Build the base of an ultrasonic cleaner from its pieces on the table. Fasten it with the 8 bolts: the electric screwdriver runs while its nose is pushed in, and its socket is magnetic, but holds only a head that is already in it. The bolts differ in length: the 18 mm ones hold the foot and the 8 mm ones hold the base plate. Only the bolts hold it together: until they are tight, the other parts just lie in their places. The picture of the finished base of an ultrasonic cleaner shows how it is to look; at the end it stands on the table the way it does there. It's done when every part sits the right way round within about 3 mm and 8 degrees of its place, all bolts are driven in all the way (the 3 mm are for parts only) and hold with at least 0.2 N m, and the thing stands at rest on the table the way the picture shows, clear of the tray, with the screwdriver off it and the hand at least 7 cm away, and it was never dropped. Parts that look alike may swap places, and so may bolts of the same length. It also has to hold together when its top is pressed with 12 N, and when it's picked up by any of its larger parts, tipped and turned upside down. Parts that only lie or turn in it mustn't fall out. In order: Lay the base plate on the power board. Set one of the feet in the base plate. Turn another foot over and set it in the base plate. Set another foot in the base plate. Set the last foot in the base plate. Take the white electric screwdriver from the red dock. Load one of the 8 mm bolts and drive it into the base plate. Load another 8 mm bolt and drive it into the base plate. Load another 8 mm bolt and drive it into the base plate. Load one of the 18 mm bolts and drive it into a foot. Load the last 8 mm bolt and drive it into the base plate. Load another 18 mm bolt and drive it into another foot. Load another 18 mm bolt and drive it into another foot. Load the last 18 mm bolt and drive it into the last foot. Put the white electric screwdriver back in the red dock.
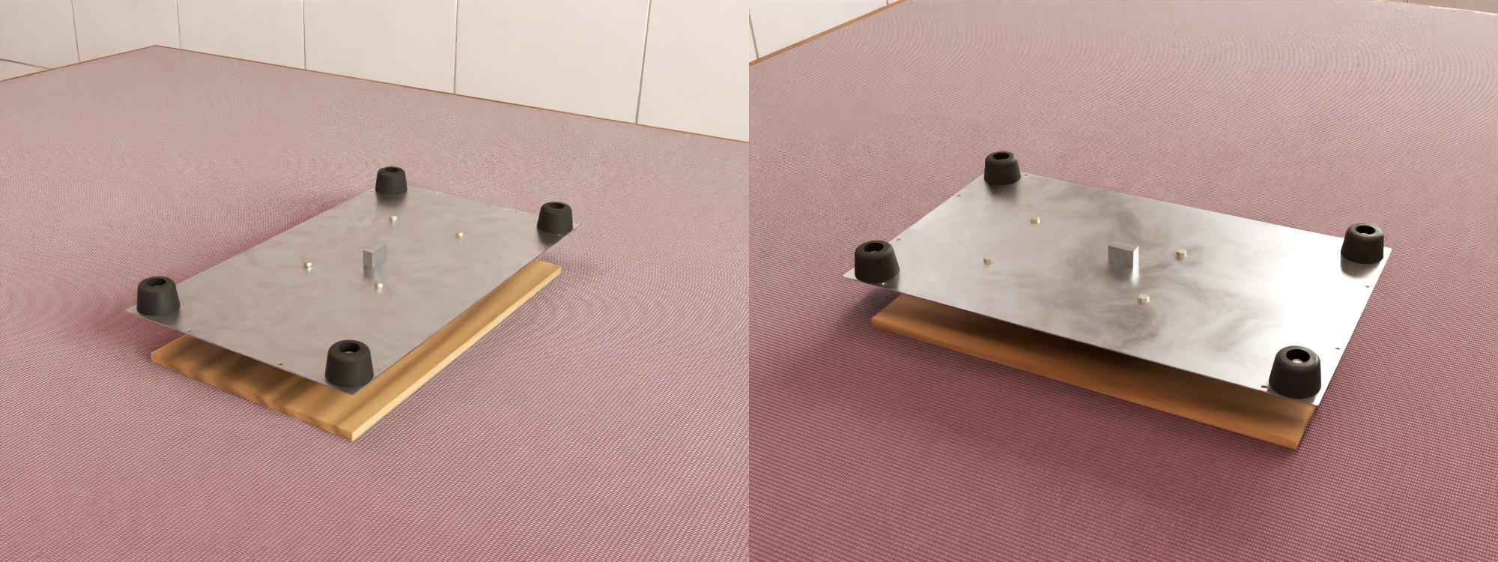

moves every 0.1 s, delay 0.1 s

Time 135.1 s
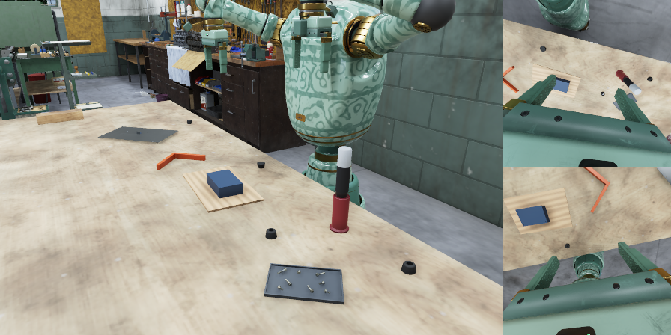C522 R473540573500600500452500588110e465485645 L542532504500600500549500413110e602496469

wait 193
L498500497
L494500493
L487500485
L480499477
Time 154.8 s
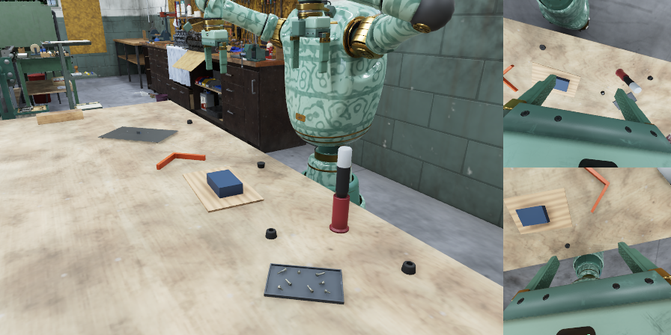C522 R473541573500600500452500588110e465485645 L540532502500600500549500413110e601497469

L474499469
R501499501 L470499464
L469500464
L471500468
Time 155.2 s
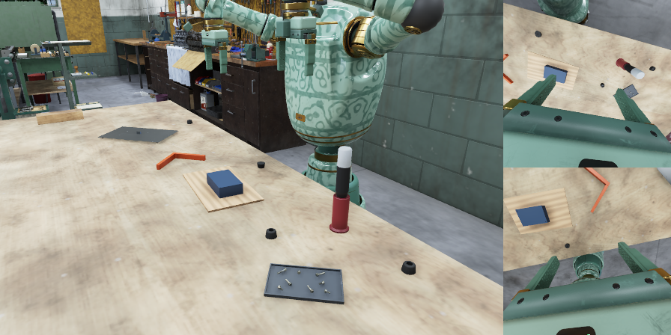C522 R473540573500600500452500588110e465485645 L528532489500600500549500413110e596497468

L477499474
L485499482
L492499490
hold
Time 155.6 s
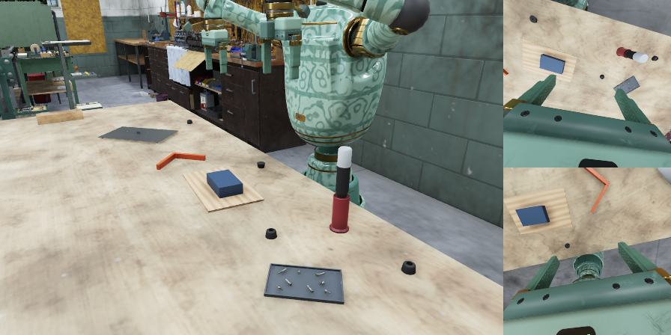C522 R473540573500600500452500588110e465485645 L520532479500600500549500413110e588497468

hold
hold
R500500500
hold
hold
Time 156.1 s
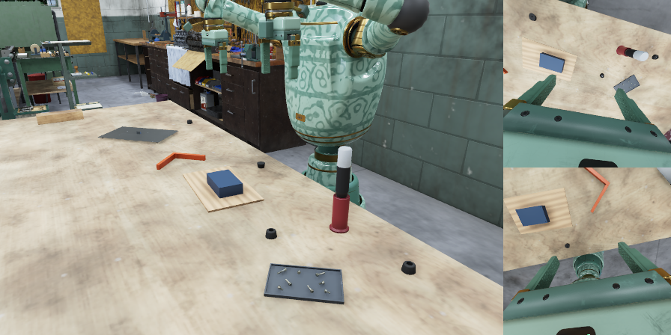C522 R473540573500600500452500588110e465485645 L519532479500600500549500413110e588497468

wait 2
R501499500499501499500
R503500499498503498500
R505501497497505496500e499501502
R507501495496508493500
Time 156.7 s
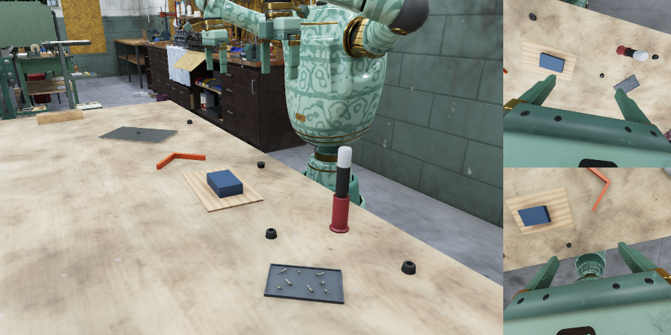C522 R474541573502600498455502589110e464486645 L519532479500600500549500413110e588497468

R509500494495511491500e499502505
R511500493494514489500e499503507 L500500500
R512498490493517486500e498504509
R513496487492520483500e497506510
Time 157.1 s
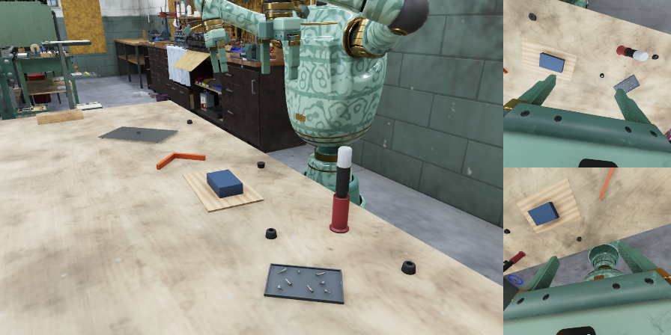C522 R478541569514598489472514595110e464487647 L519532479500600500549500413110e588498468

R515493485492523480500e497507511
R515490484492526477500e497509512
R512485481492530474500e497509514
R509480478493533470500e497509515
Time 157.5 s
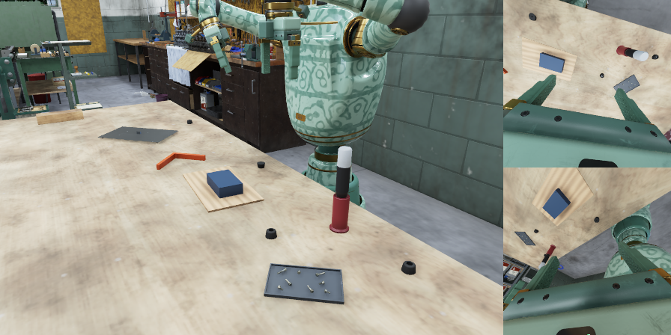C522 R483538563535588469513528595110e463489652 L519532479500600500549500413110e588497468

R505474477494535466500e498510516 Le500502500
R498470477495538461500e498512517
R488467476496540457500e498514519
R477461477496541453500e499511519
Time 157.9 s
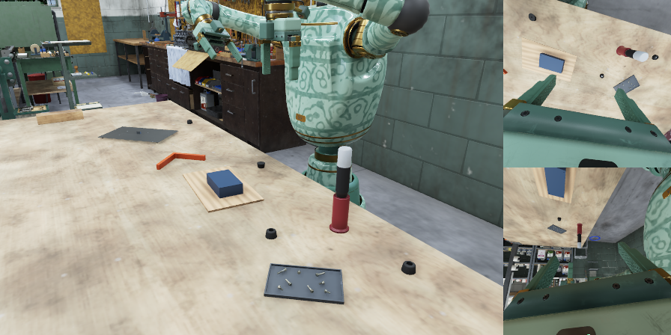C522 R484527553550562440570512570110e462493658 L519532479500600500549500413110e588498468

R467461481497542449500
R454462486498542445500e500514520
R440467491498542440500
R428474499497542437500
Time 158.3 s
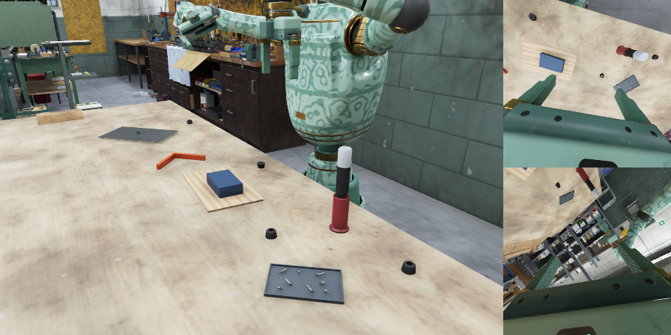C522 R468511546537525410585451521110e462498665 L519532479500600500549500413110e588497468

R420484510495542435500
R415495522493542434500
R413509533491541432500
R414522543489541433500
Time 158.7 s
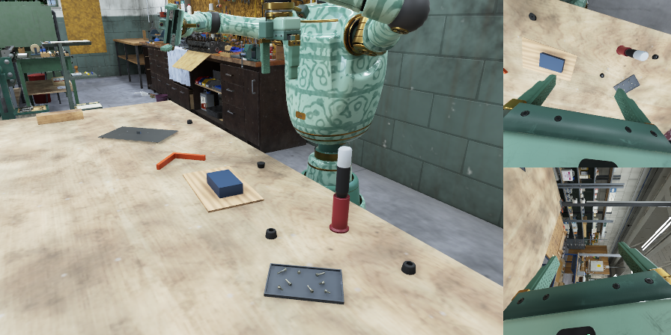C522 R435506552489503401510401496110e463502674 L519532479500600500549500413110e588497468

R419533549489543438500
R428540554491544446500
R436544560492545453500e503502508
R430540572493548460500 Le499504500
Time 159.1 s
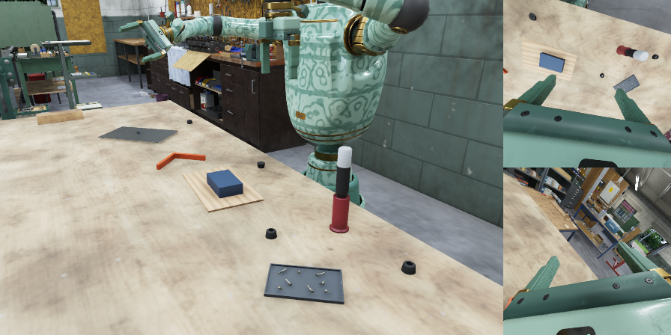C522 R403520572441519422438428530110e465506681 L519532479500600500549500413110e588497468

R424534585494551465500
R432533591496551467500
R452530591496548469500e497500490
R475532586495543469500
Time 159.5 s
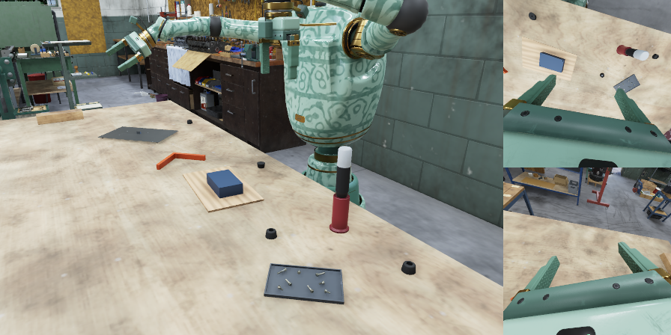C522 R374535607419552471449465578110e465506680 L519532479500600500549500413110e588498468

R492533577495539469500e496504492
R504533566495535470500
R512529554495530472500
R519520545494526474500
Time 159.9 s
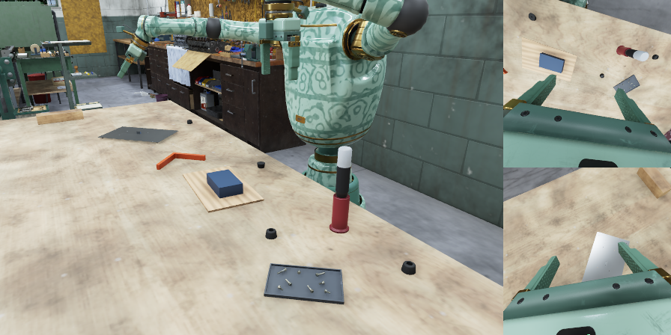C522 R372549638442582503487487598110e463508678 L519532479500600500549500413110e588499468

R525517538494522476500e497504491
R524515529494519478500
R523514523495516480500
R521511517495512482500
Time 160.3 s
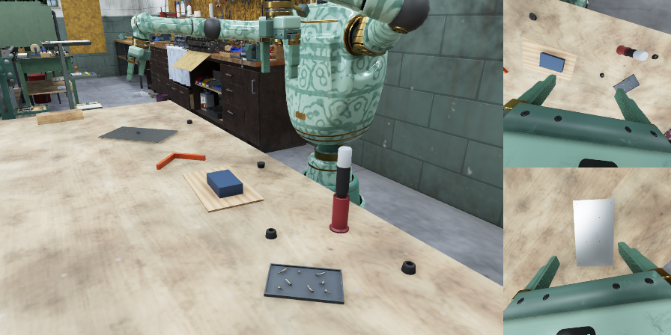C522 R382556652474596507515497599110e463509675 L519532479500600500549500413110e588497468

R518506513495509485500
R516503511496508488500
R513502508497506491500
R510501505498504493500
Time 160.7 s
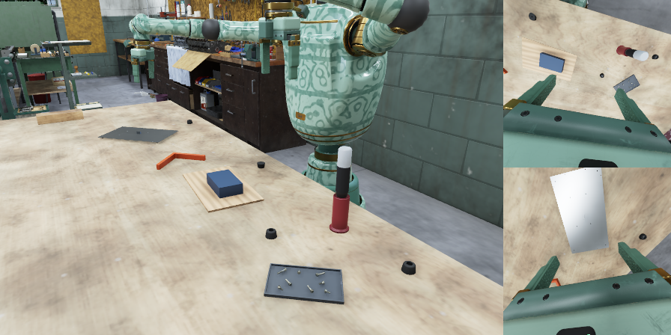C522 R389559657494600502528500596110e462510673 L519532479500600500549500413110e588497468

R506501503498502496500
R503500502499501498500
hold
R501499500
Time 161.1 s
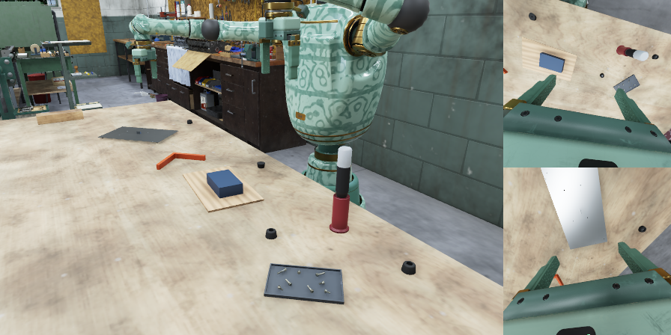C522 R391560658500600500531500595110e462510673 L519532479500600500549500413110e588497468

hold
hold
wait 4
B503498500
B509494500
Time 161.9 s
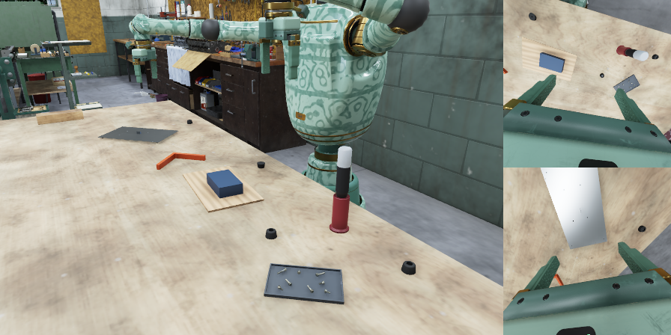C522 R391559658500600500531500595110e462510672 L519532479500600500549500413110e588497468

B514490500
B518488500
B520487500
B521486500
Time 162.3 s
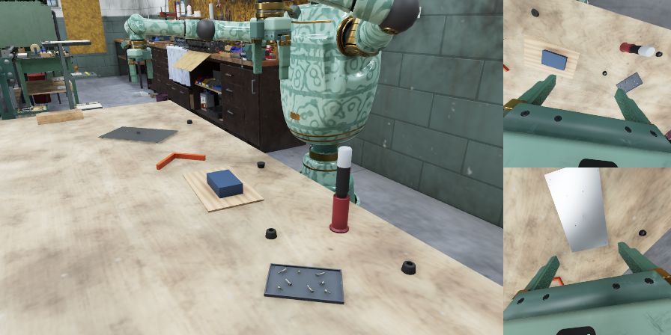C522 R385560659500600500531500595110e456510673 L513532480500600500549500413110e582497469

B520486500
B517488500
B512492500
B506496500
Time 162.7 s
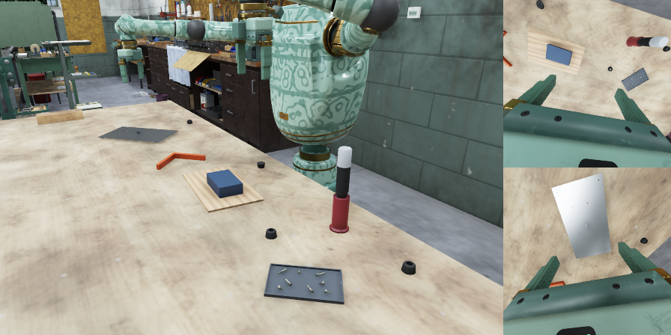C522 R374560660500600500531500595110e446510674 L503532481500600500549500413110e572497470

hold
hold
hold
hold
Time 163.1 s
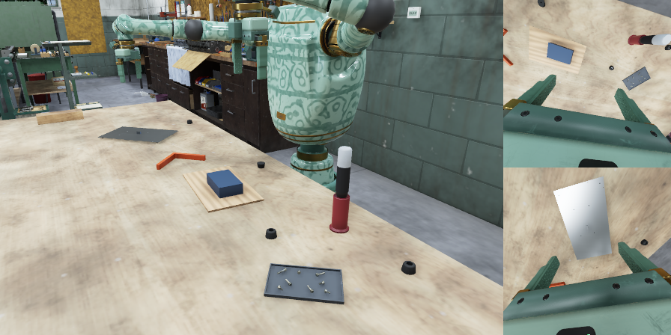C522 R373559660500600500531500595110e444510674 L502532481500600500549500413110e570497470

hold
hold
hold
hold
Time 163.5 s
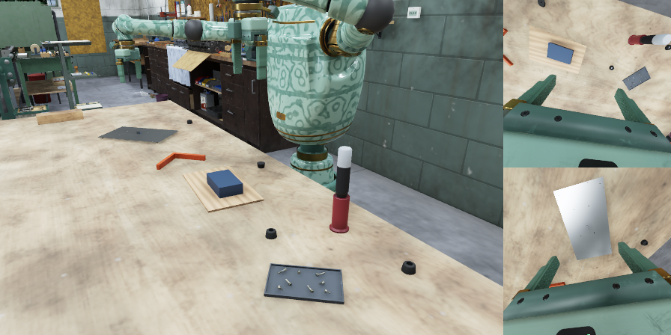C522 R373559660500600500531500595110e444510674 L501532481500600500549500413110e570497470

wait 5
R500500500 L500501500
R500506500e499511500 L500506500
R500515500e497525503 L500514500
R500524500e496535506 L499522500
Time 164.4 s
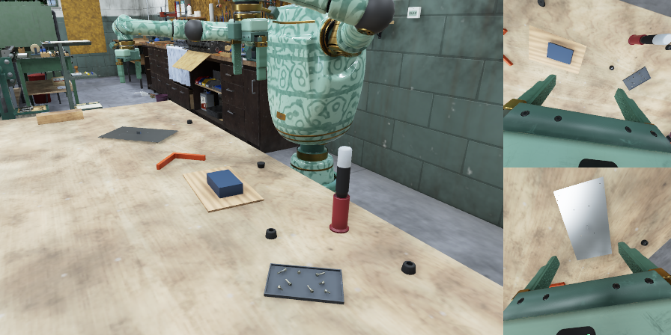C522 R373560660499600500531500595110e444511674 L501533481500600500549500413110e570498470

R499528500500500499500e495539508 L499527499
R500528500e495539509 L500528499
R501525500e495536510 L501526500e502516498
R501520500e496530510 L501520501e502511499
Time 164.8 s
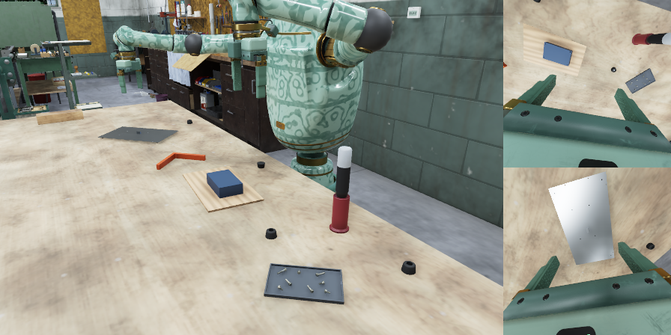C522 R373572660500600500530500595110e443527677 L501544480500600500549500413110e570508468

R501512501500500500500e497521509 L502511501
Le501505500
R501498500
L501498501
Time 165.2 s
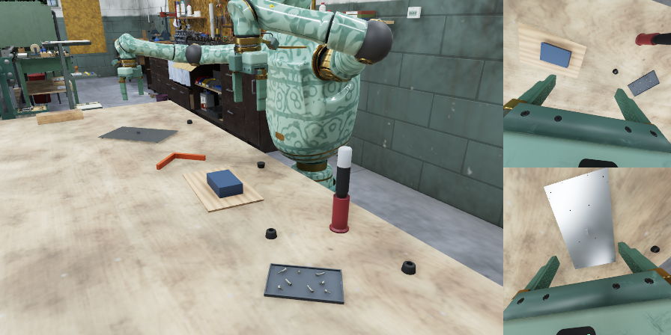C522 R373578660500600500531500595110e441536680 L501550480500600500549500413110e570513468

hold
R500502500500500500500
R500501500
hold
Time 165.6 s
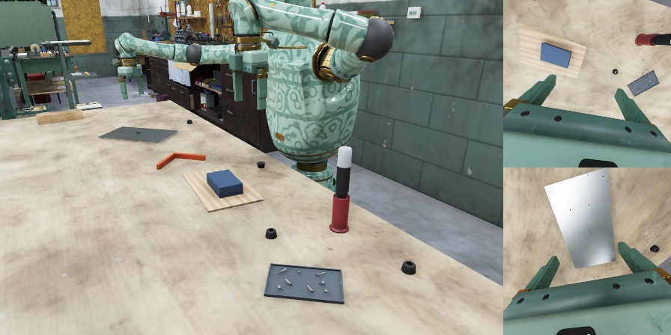C522 R373577660500600500531500595110e441536680 L501550481500600500549500413110e571512468

hold
hold
hold
hold
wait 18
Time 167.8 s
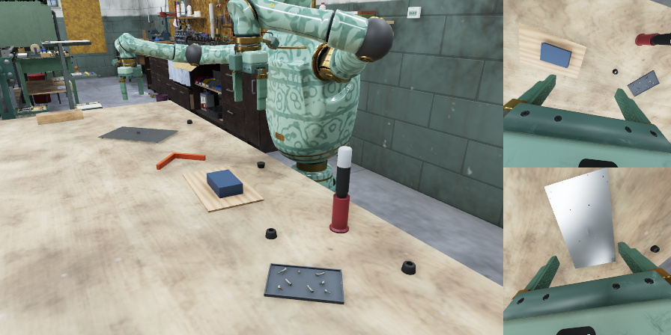C522 R373577660500600500531500595110e441536680 L501550481500600500549500413110e571512468

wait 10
R500500500500500500460
R500505500500500500460
R501511500500500500460
R501520501500500500460
R500528501500500501463
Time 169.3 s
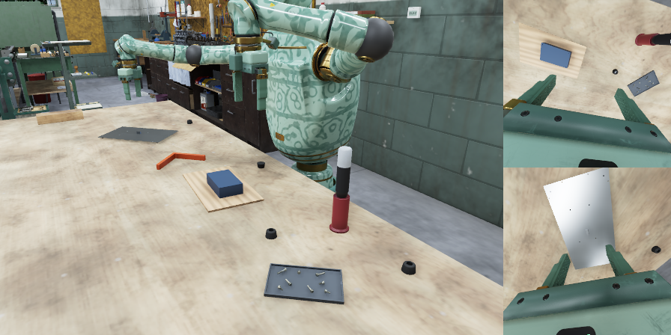C522 R373580660500600500531500595061e442537680 L501550481500600500549500413110e571512468

R500536501
R500540501500500500500
R500539500
R500534499
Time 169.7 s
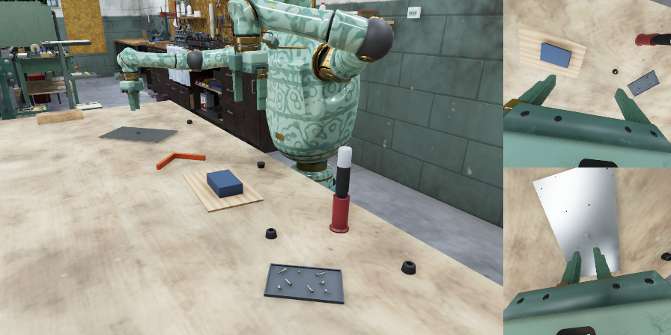C522 R373594660500600500531500595024e442543680 L501550481500600500549500413110e571512468

R501527500
R501520501
R501513501
R500507500
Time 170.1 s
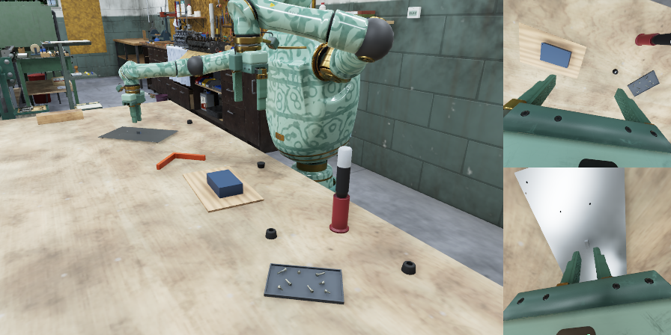C522 R373606660500600500531500595024e443548679 L501550481500600500549500413110e571512468

R500503500
hold
hold
hold
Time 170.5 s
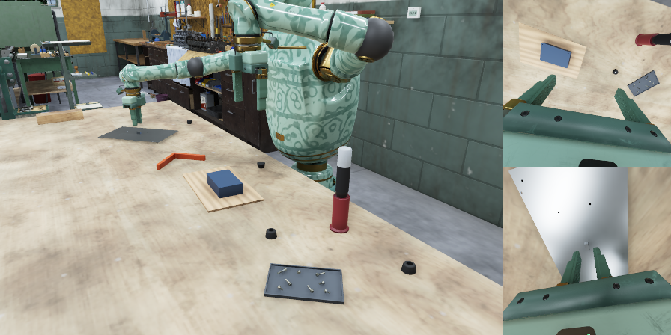C522 R373608660500600500531500595024e443549679 L501550481500600500549500413110e571512468

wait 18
R501501500
R501504500
R501508500
R501513499
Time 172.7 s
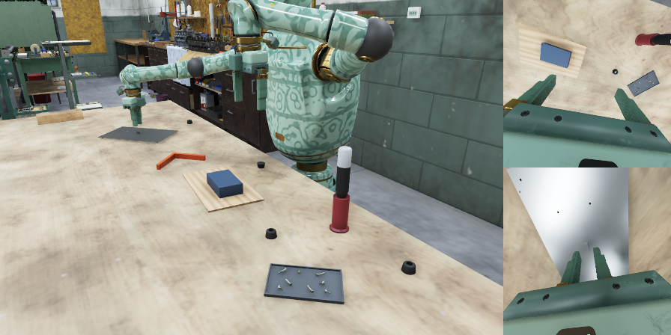C522 R373610660500600500531500595024e443550679 L501550481500600500549500413110e571512468

R501516499
R501516500
R501514500
R501510499
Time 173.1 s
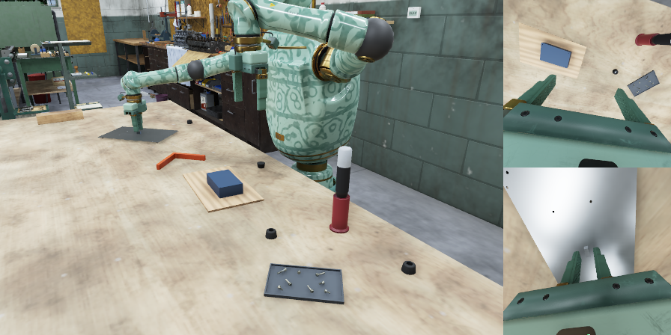C522 R373616660500600500531500595024e443552677 L501550481500600500549500413110e571512468

R501506500
R500503500
R500501500
hold
